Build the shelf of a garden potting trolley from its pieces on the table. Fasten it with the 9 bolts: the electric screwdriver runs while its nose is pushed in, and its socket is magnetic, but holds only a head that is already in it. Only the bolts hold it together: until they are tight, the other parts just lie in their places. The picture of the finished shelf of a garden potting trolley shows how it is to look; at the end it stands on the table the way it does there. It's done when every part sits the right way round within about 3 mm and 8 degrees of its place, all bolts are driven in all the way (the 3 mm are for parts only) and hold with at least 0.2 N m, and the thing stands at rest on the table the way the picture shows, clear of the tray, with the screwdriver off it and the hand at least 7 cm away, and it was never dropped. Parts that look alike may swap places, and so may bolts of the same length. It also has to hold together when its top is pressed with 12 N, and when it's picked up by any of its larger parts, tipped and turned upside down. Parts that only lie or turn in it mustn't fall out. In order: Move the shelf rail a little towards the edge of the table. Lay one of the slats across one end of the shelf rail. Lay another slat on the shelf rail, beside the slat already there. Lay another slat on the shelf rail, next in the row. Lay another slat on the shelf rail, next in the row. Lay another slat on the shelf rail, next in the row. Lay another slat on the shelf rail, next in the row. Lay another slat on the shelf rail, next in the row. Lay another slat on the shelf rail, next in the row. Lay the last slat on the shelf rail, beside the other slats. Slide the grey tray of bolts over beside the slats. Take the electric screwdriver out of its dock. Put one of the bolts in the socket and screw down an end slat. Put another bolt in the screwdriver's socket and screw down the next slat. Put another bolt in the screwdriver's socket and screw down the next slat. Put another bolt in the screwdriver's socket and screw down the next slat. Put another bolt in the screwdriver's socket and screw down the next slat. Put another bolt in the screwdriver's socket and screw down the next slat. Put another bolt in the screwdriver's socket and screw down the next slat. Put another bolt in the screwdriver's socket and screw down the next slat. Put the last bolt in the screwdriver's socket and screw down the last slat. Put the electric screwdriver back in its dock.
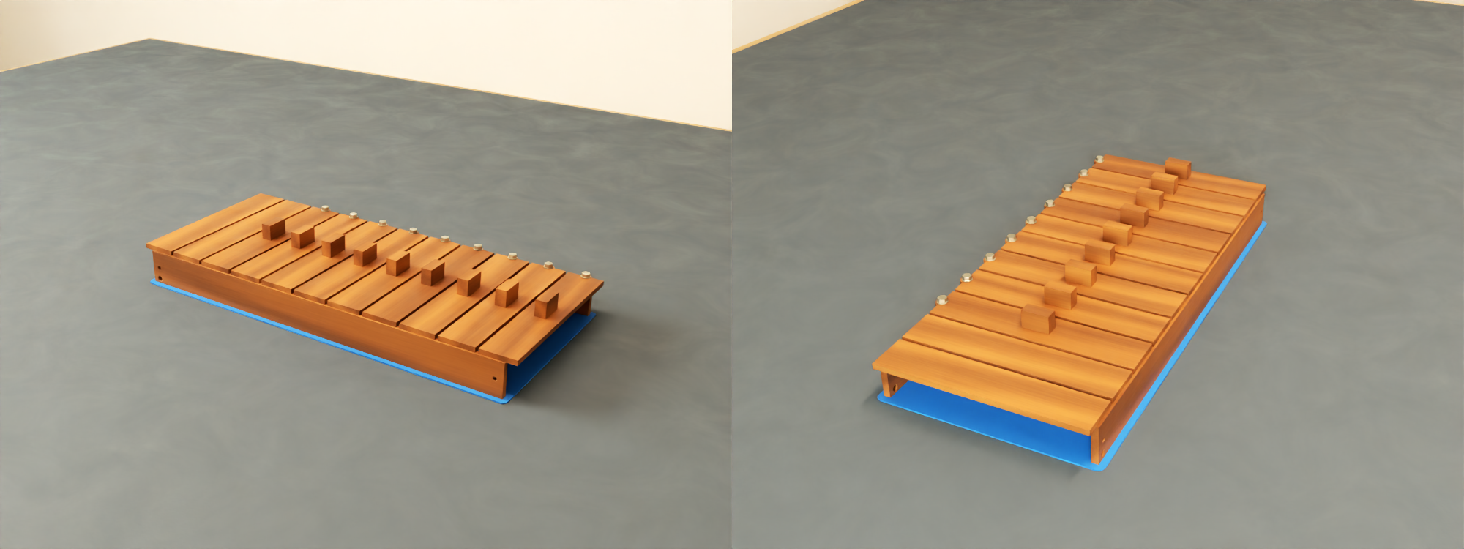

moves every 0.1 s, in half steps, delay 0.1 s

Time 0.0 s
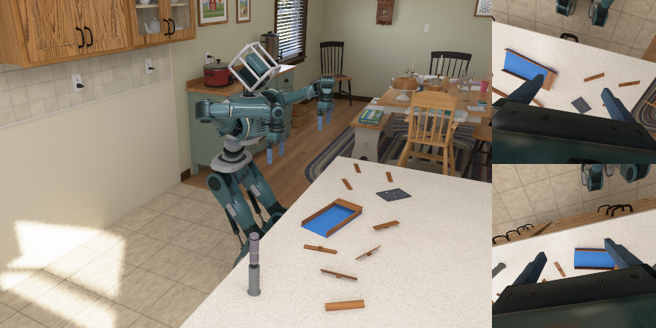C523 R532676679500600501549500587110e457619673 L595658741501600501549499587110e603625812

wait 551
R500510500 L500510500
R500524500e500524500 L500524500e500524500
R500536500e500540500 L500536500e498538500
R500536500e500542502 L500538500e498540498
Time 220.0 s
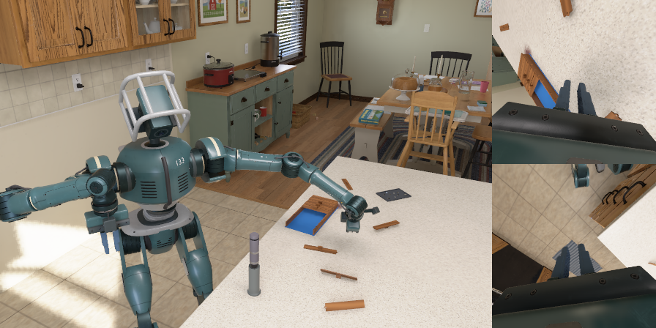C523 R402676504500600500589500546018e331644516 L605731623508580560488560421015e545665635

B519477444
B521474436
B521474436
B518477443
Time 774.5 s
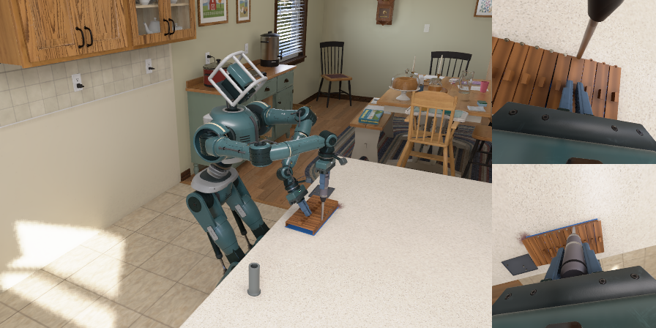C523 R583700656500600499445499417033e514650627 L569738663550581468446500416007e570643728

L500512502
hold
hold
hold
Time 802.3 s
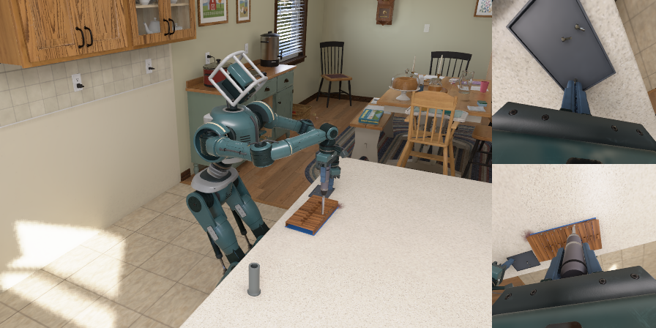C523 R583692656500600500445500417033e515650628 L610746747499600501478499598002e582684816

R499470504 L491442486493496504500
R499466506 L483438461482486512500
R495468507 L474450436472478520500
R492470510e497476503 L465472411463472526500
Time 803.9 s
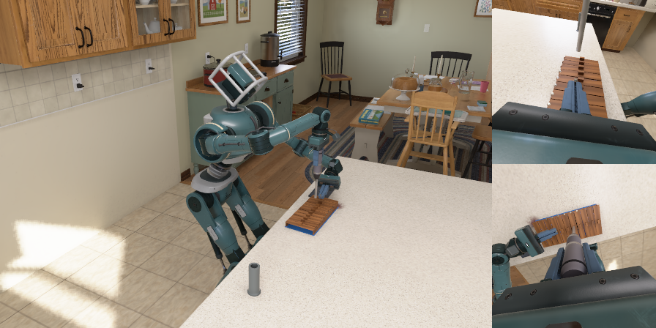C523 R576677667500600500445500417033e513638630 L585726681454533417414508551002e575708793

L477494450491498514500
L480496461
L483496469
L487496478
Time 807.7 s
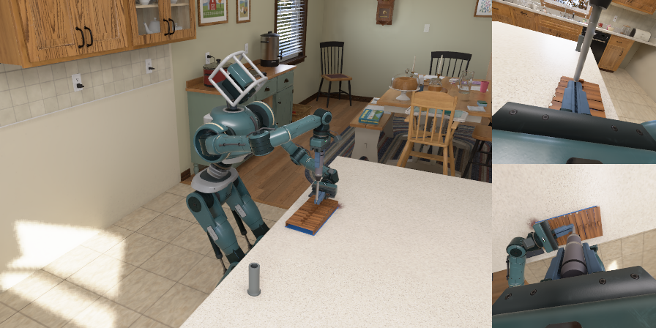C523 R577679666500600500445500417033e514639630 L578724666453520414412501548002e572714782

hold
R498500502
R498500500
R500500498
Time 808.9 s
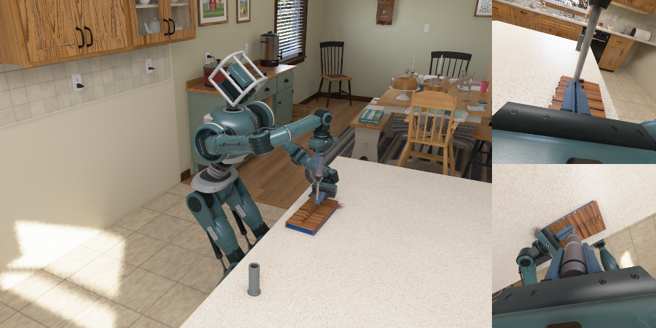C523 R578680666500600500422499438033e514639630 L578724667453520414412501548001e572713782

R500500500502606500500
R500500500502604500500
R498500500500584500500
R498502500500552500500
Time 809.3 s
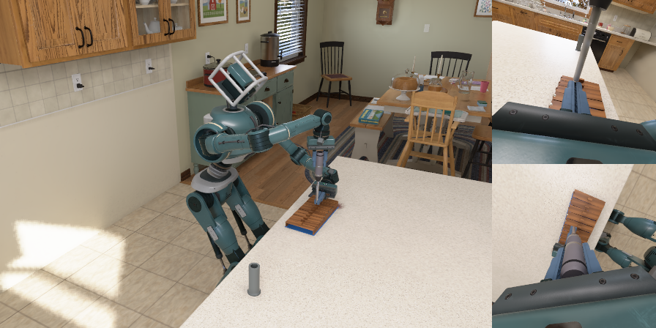C523 R578680666500600500400500507033e513636630 L578724667453520414412501548001e572713782

R500502500500522500500
hold
hold
R500500500500500500500
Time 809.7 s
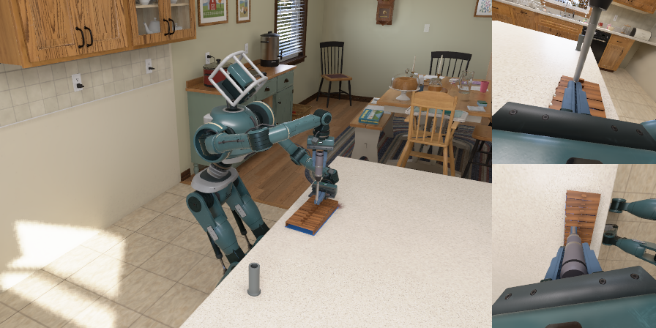C523 R578680666500600500403500523033e512635630 L578724666453520414412501548001e572713781

L498498500498500502500
hold
hold
L500498500
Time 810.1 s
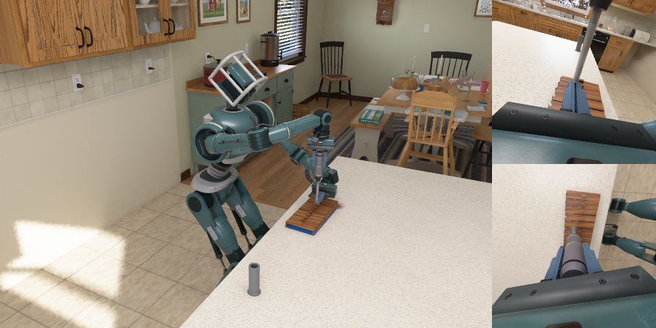C523 R578680666500600500403500523033e513635630 L578724666453519414412500548002e571714781

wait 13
R500502500500478500500
R498500500500436500500
R498500500500406500500
R500500500500396500500
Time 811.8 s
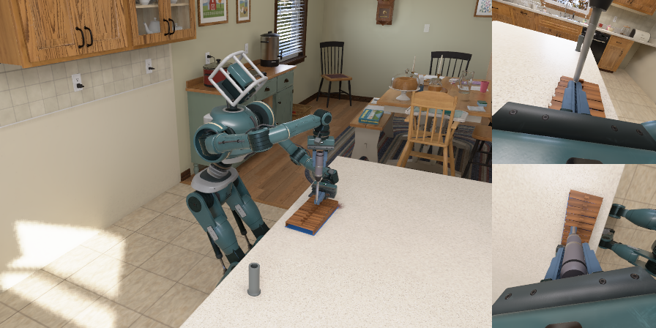C523 R578680666500600500400500503033e513636630 L578724666453519414412500548001e571714781

R500500500500394500500
R500500500500394500500
R500498500500412500500
R500498500500446500500
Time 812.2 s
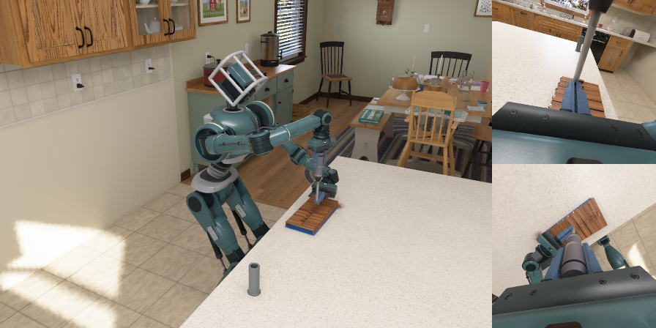C523 R577680666500600500425500433033e513639630 L578724666453519414412501548001e571714781

R500500502500476500500
hold
R500498500500498500500
R500498500
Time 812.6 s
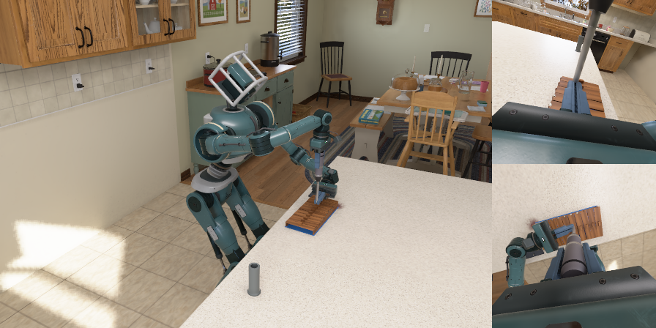C523 R578680666500600499445499417033e514639630 L578724666453519414412500548002e571714781

R500498500502500500500
hold
hold
hold
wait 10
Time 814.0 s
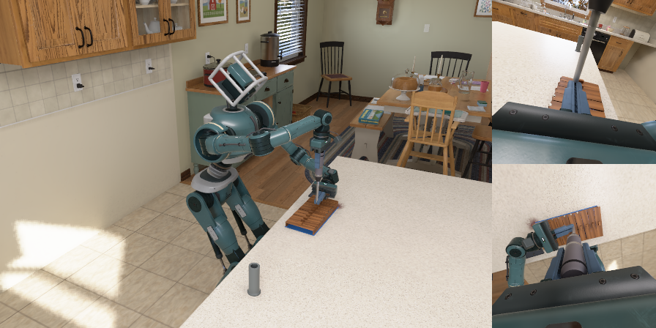C523 R578680666500600500445500417033e514639630 L578724667453519414412500548002e571714781

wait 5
L500500500500500500514
L500500500500500500510
hold
hold
R500498498 L500500502
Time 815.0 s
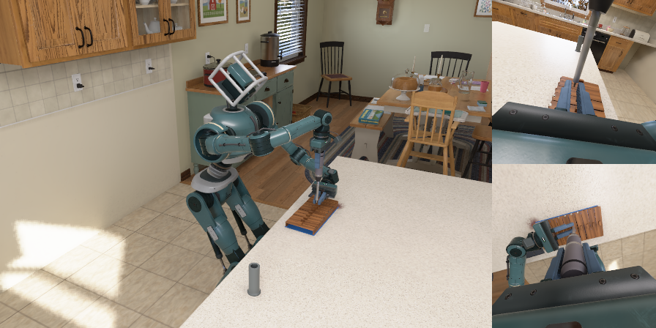C523 R578680666500600500445500417033e514640630 L578724667453519414412500548012e571714781

R497498497 L503500505
R494498489 L507498513499500494500
R490496482 L508498521497500486500
R493504475 L506498519495502475500
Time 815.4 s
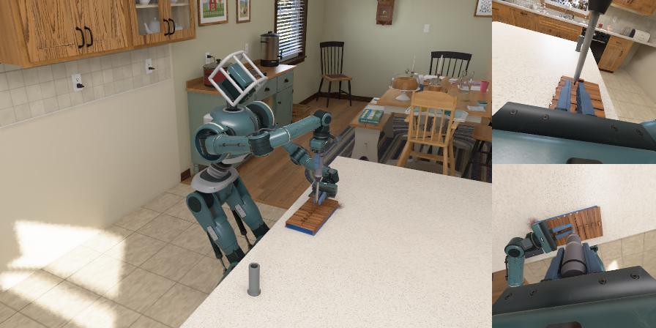C523 R577680665500600500445500417033e513640629 L578724668453519414412502548012e572713783

R498516470 L502500510491506457500
R503530465 L498500502486510446500
R504534462 L495502497486512444500e511488506
R505536464 L493504497487512439500
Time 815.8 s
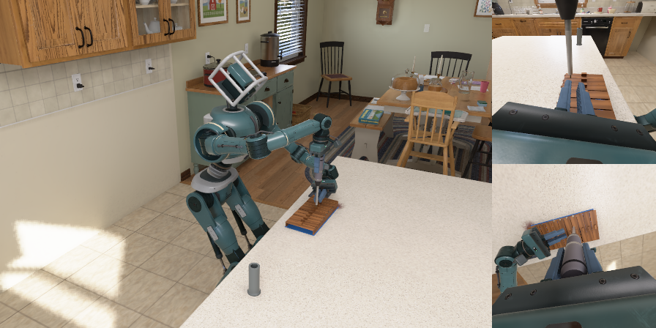C523 R576684659500600500445500417033e511642626 L579724670456527414419529550012e572712786

R503536465 L491504496488514435500
R502532471 L489504494488518433504
R502530481 L491504494487520431500
R504522489 L492504493489522429500
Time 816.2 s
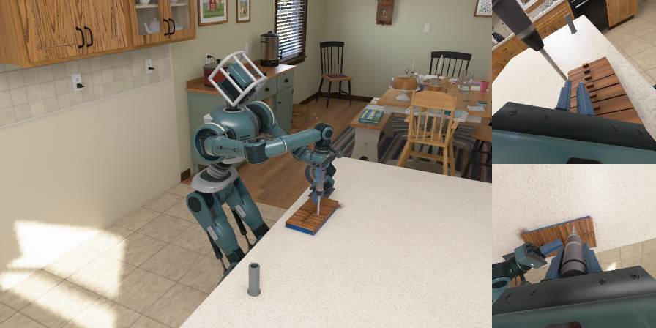C523 R577691652500600500445500417033e509646623 L577725669462538416446565554012e575710786

R501514496 L492504493491524428497
R500506500 L491504494491526430500
L491504494494528432500
L492504493494530432500
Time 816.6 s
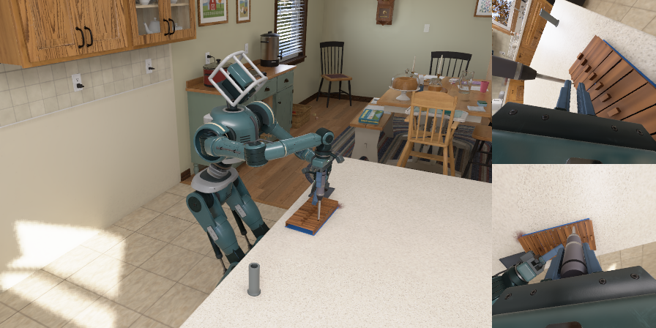C523 R578695650500600500445500417033e509648623 L576726668471550418496584553013e577707785

L492504493496532431500
L491504494498534433500e519474486
L491504494500534433505
L492504493500536434500
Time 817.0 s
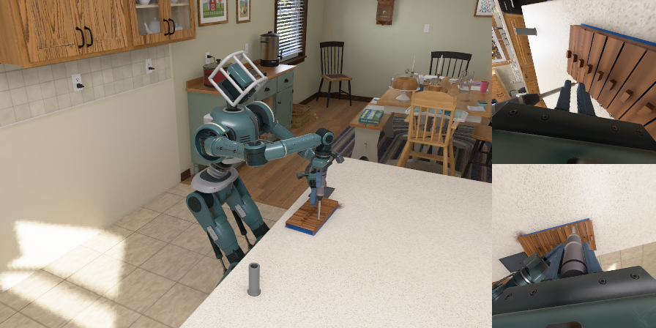C523 R578695650500600500445500417033e509648623 L574726666480560423548575546013e581703783

L491504494503538436500
L491502494503540436497
L491502496505540436500
L491502498507540437500
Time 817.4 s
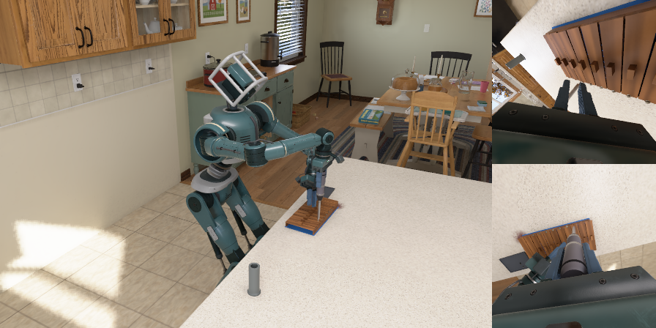C523 R578695650500600500445500417033e509648623 L573727665491568428587541528015e584697779

L493502495509542439500
L493502495512544440500
L493504495512544442500e513456466
L491504496515546444504
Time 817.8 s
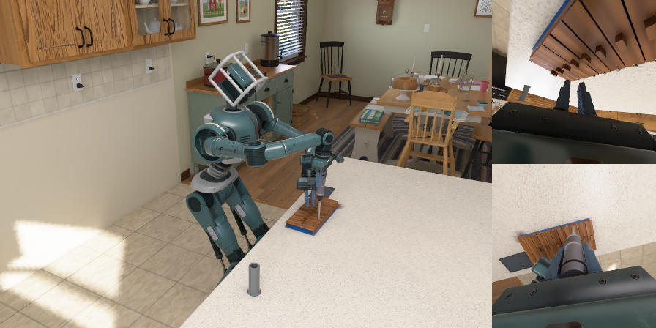C523 R578695650500600500445500417033e509648623 L571727663502575434600497499015e587691773

L491502496517546443500
L491502496519546443500
L491502496519548445497
L493502495521548446500
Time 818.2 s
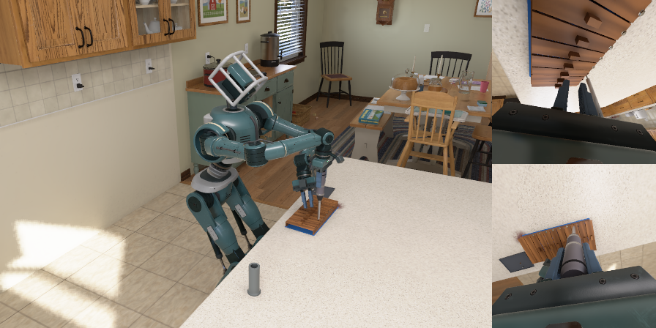C523 R578695650500600500445500417033e509648623 L569728662513579441585460465019e589682765

L493500497524548448500
L493500497526548449500
L493500495528550451500
L493500495531550453500
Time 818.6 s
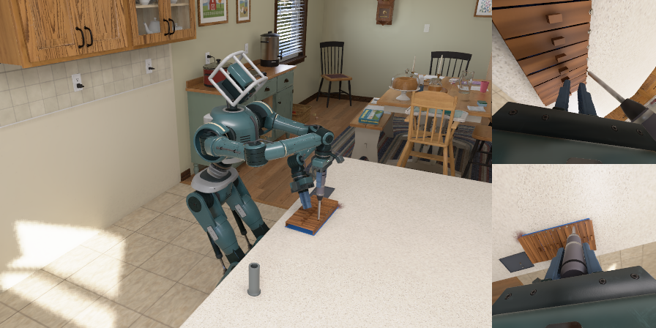C523 R578695650500600500445500417033e509648623 L567728661524582448547443432016e588673756

L493500495531550453504
L493500495532546456500
L493502495530542461500e476456454
L493502495529540465500
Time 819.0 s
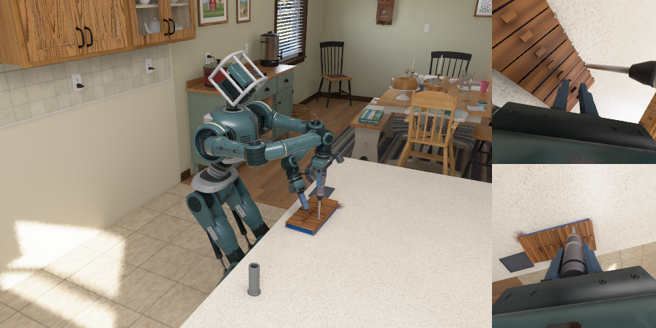C523 R578695650500600500445500417033e509648623 L566728660535583457500454411020e585664746

L493502495530540467500
L495506497532540467500
L499504494532540469500
L498512492529534473503
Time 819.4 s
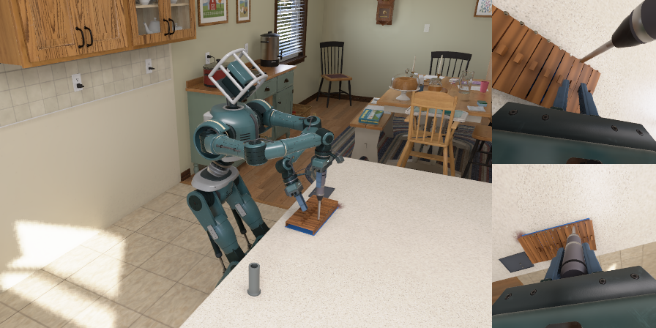C523 R578695650500600500445500417033e509647623 L564729659544582464465479409020e580656737

L504524491521524481500
L507528494510512490497
L507520496503504497500
L505510497
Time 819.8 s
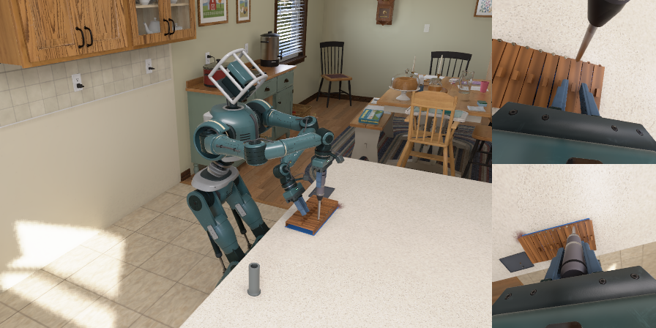C523 R578695650500600500445500417033e509647623 L565733658549581468447500415019e575656731

L502504500500500500500
hold
hold
hold
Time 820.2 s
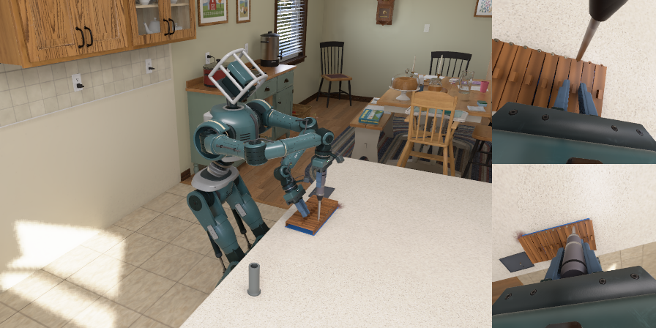C523 R578695650500600500445500417033e509647623 L566735658549581469446500416018e575657731

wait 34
R502498500
R503500497 L500502498
R505502495 L500504498
R507502494 L500506498
R505500495 L500508500
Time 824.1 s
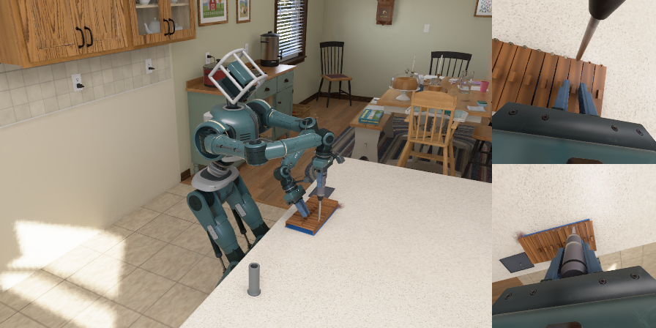C523 R578696650500600500445500417033e509647623 L566735657549581469446500416018e575657731

R502500498 L500510500
R500502498 L500510500
R500502500 L500508500
R500502500 L500506500
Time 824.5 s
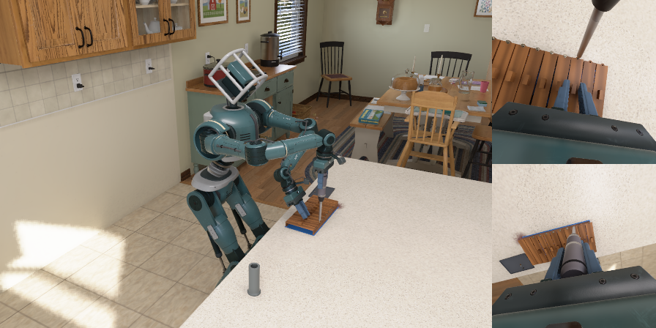C523 R579696649500600500445500417033e509647623 L566737657549581469446500416018e575658731

R500502502
R500502502
hold
hold
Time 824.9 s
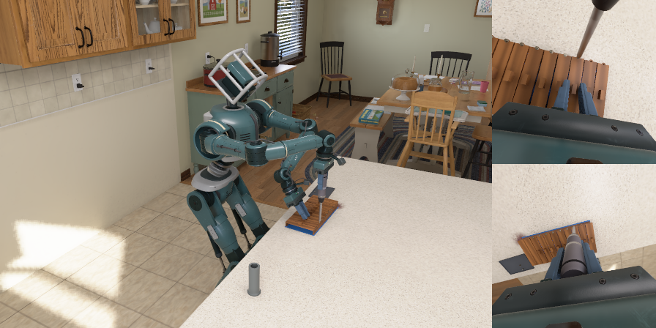C523 R579697649500600500445500417033e509647623 L566738657549581469446500416018e575659731

hold
L500500500
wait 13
R500500500
R498502500
R498504498
R498502500
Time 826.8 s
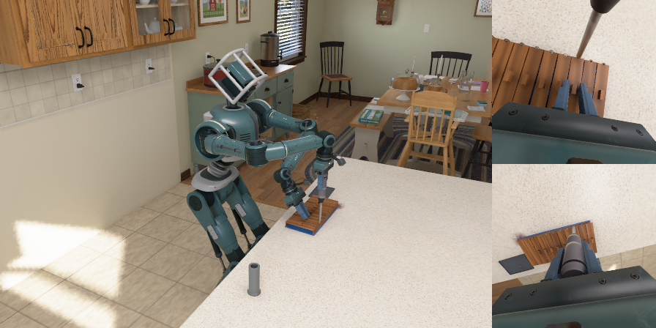C523 R579698649500600500445500417033e509648623 L566738657549581469446500416018e575659731

R498502500
R498502502
R500502500
hold
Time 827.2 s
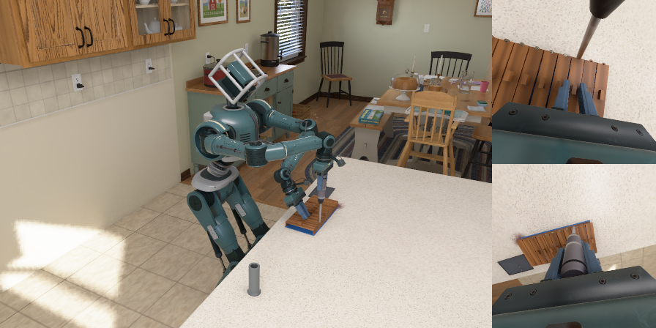C523 R579699649500600500445500417033e509648623 L566738657549581469446500416018e575659731

R500500500
hold
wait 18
L500500500500500500482
R500502500
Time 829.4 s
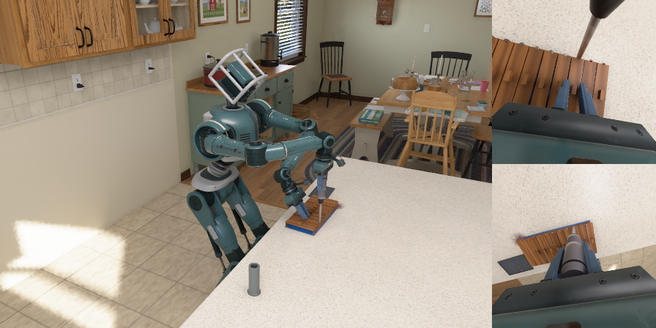C523 R579699649500600500445500417033e509648623 L566738657549581469446500416018e575659731

R500504500
R500506500
R500508500 L500504500
L500506500
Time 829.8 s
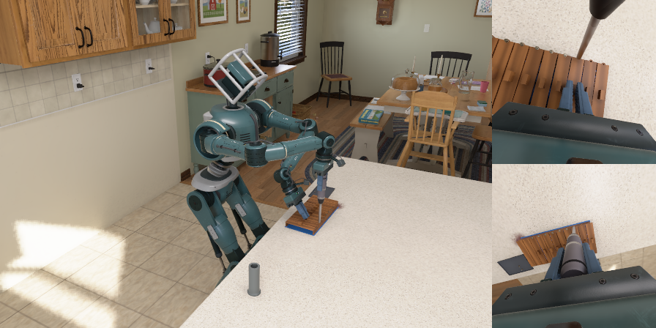C523 R579699649500600500445500417033e509648623 L566738657549581469446500416007e575659731

L500510500
R500508500
L500512500
hold
R500508500 L500510500
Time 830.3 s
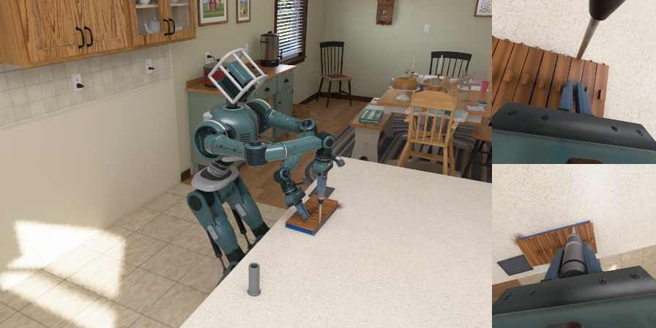C523 R579699650500600500445500417033e509648623 L566738657550581468447500415007e575659730

R500510500
R500512500
L500512500
R502510498
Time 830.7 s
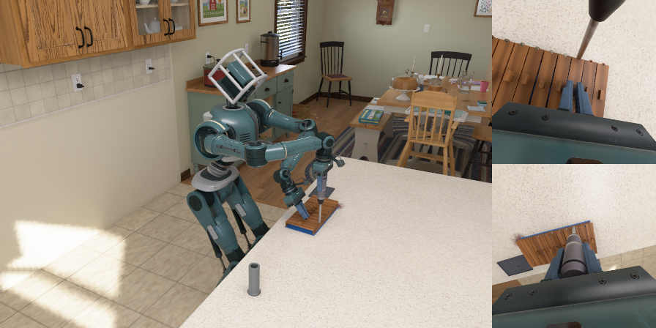C523 R579699650500600500445500417033e509649623 L566738657550581468447500415007e574659730

hold
L500510502
R500510500
L501512504
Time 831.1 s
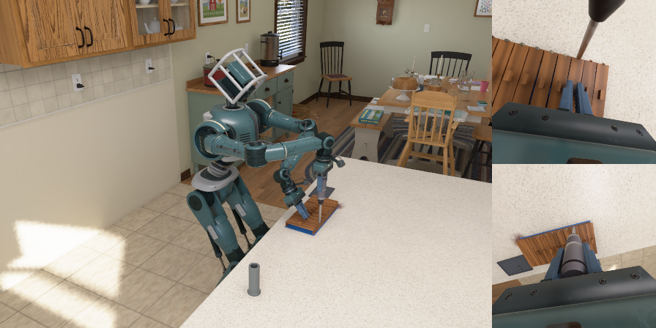C523 R579700649500600500445500417033e509649623 L566738657550581468446500416007e575659731

hold
hold
hold
hold
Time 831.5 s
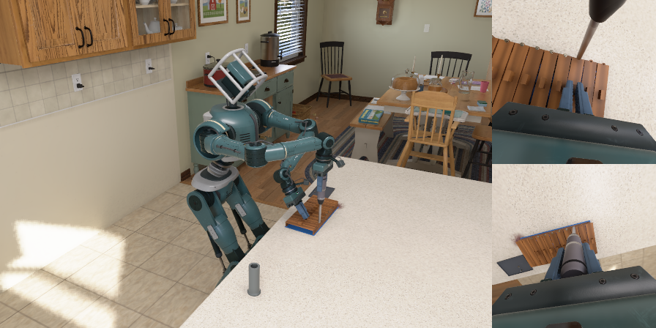C523 R579700650500600500445500417033e509649623 L566738657550581468446499416007e575659731

hold
hold
hold
R500510500
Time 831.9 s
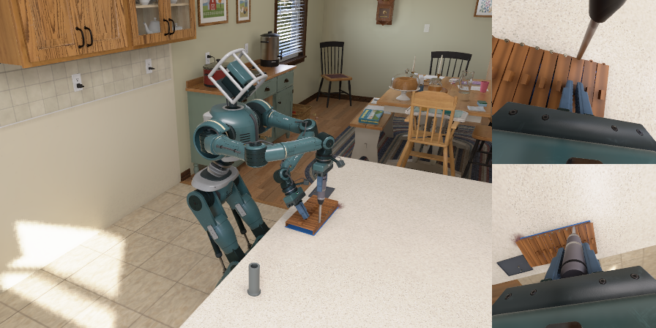C523 R579700650500600500445500417033e509649623 L566738657550581468446499416007e575659731

hold
hold
hold
hold
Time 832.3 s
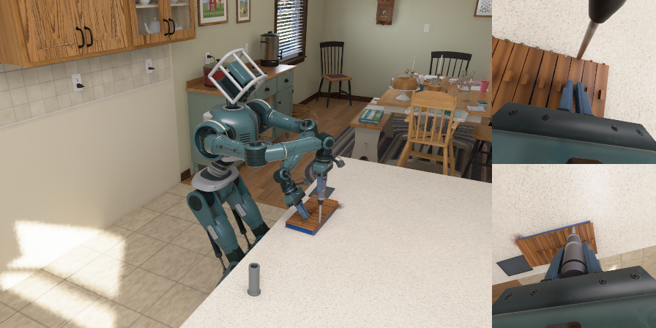C523 R579700650500600500445500417033e509649623 L566738657550581468446499416007e575659731

hold
R502510500
hold
hold
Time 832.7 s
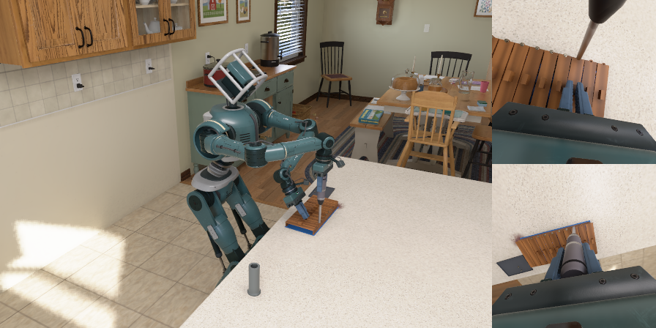C523 R579700650500600500445500417033e509649623 L566738657550581468446499416007e575659731

L500512502
hold
hold
R500510500
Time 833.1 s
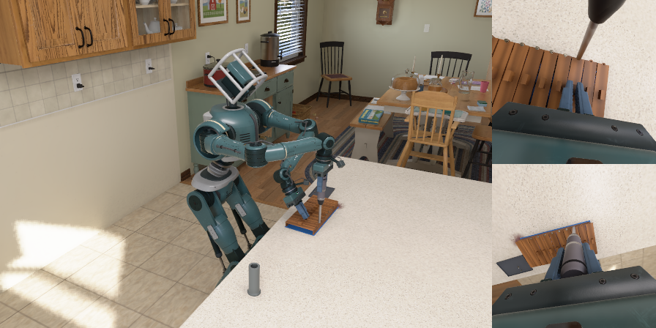C523 R579700650500600500445500417033e509649623 L566738657550581468446500416007e575659731

hold
hold
hold
hold
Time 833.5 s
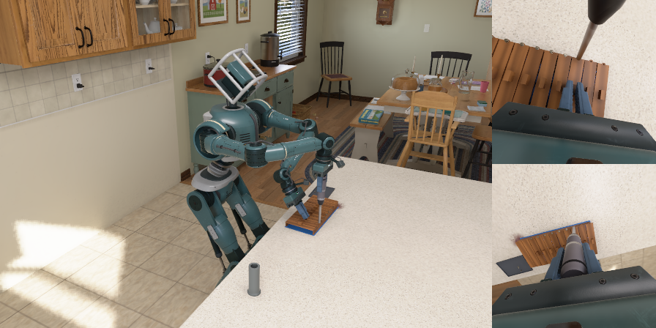C523 R579700650500600500445500417033e509649623 L566738657550581468446500416007e575659731

R500510498
hold
hold
R502510500
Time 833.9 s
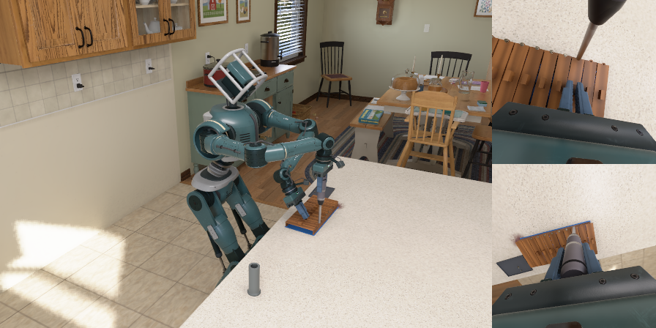C523 R579700649500600500445500416033e509649622 L566738657550581468446500416007e575659731

hold
hold
hold
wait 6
Re504552499 Le516644554
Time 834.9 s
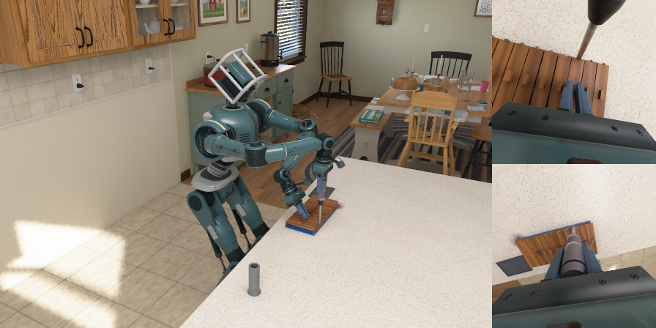C523 R579700650500600500445500417033e509649623 L566738657550581468446500416007e575659731

hold
hold
hold
L500510502
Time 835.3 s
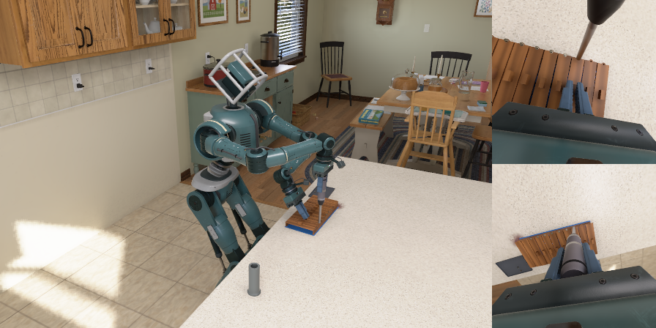C523 R579700650500600500445500417033e510655623 L566738657550581468446499416007e577677737

hold
L500512502
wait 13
R500506500
R500502500
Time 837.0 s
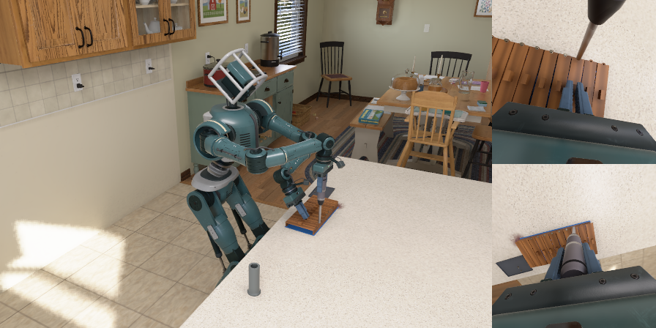C523 R579700650500600500445500417033e510655623 L566738657550581468446499416007e577677737

R500496498
R500488498
R500476500
R500458502 L500512502502500502515
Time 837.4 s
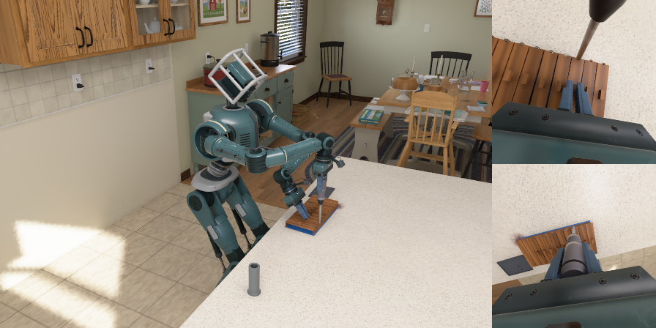C523 R579699649500600500445500417033e509655623 L566738657550581468446500416007e577677737

R500458502 L500510502502500502511
R502472500 L502500502
R502486498 L500498502
hold
